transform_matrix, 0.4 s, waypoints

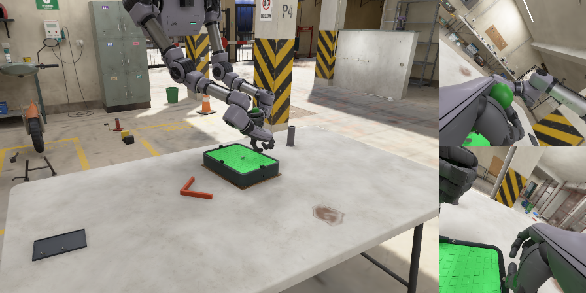R 591 -58 131, 3 22 -97, 66 73 19, 1, tips 15 35 108, 22 58 110, 5 44 74, -11 40 66, -27 38 59. L 446 -6 239, -32 -95 0, -95 32 -1, 0, tips 15 -22 123, 19 -28 114, 5 -43 76, -11 -39 74, -26 -36 72. Base. Camera 1252 -1125 641, -60 71 -37, 76 65 -1
right matrix: -0.753 0.658 0.029 0.591 0.646 0.730 0.221 -0.058 0.124 0.185 -0.975 0.131; gripper: 0.001; thumb: 0.015 0.035 0.108; index: 0.022 0.058 0.110; middle: 0.005 0.044 0.074; ring: -0.011 0.040 0.066; little: -0.027 0.038 0.059
left matrix: -0.012 -0.946 -0.324 0.446 0.002 0.324 -0.946 -0.006 1.000 -0.012 -0.002 0.239; gripper: 0.000; thumb: 0.015 -0.022 0.123; index: 0.019 -0.028 0.114; middle: 0.005 -0.043 0.076; ring: -0.011 -0.039 0.074; little: -0.026 -0.036 0.072
base: 0.000 0.000 0.000

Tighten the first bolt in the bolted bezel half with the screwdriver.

right matrix: -0.753 0.657 0.030 0.591 0.646 0.730 0.222 -0.057 0.124 0.187 -0.975 0.131; index: 0.022 0.057 0.109; little: -0.027 0.037 0.059
left matrix: -0.013 -0.946 -0.324 0.446 -0.003 0.324 -0.946 -0.006 1.000 -0.011 -0.007 0.235; thumb: 0.020 -0.040 0.120; index: 0.018 -0.013 0.101; middle: 0.005 -0.042 0.073; ring: -0.011 -0.041 0.066; little: -0.027 -0.037 0.059
